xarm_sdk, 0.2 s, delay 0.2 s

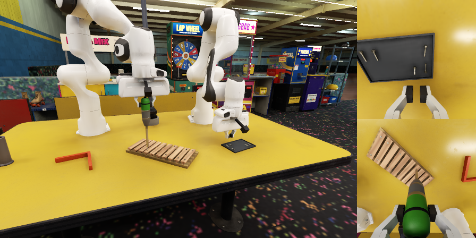R 434 -89 238, -2 1 -100, 0 -100 -1, 36. L 449 323 55, 0 -1 -100, 11 -99 1, 11. Camera 1155 -174 401, -91 29 -30, 30 95 1
right.set_servo_cartesian([434.2, -88.7, 238.3, -179.6, 1.3, 0.1])
right.set_gripper_position(383)
left.set_servo_cartesian([448.5, 323.4, 54.7, 179.7, 0.2, 6.6])
left.set_gripper_position(116)

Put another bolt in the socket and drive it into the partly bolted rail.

right.set_servo_cartesian([434.4, -88.9, 237.1, -179.6, 1.2, 0.1])
right.set_gripper_position(1)
left.set_servo_cartesian([448.5, 323.4, 54.8, 179.7, 0.2, 6.6])
